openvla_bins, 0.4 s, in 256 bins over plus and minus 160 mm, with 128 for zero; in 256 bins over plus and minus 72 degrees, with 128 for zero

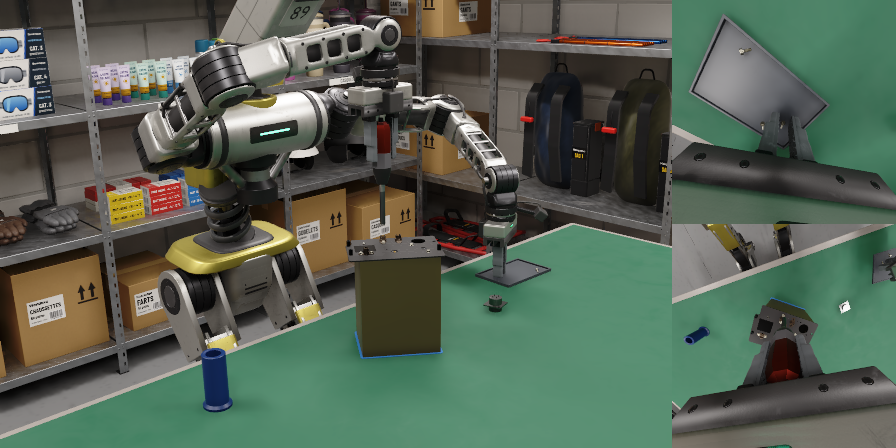R 82 -127 1440, 4 95 30, 80 -20 56, 33. L 364 102 1786, 4 95 30, -43 28 -85, 15. Base. Camera 1420, -4 -95 -30

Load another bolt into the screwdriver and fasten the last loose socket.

128 128 128 128 128 128 53 121 121 128 128 118 125 20 128 128 128
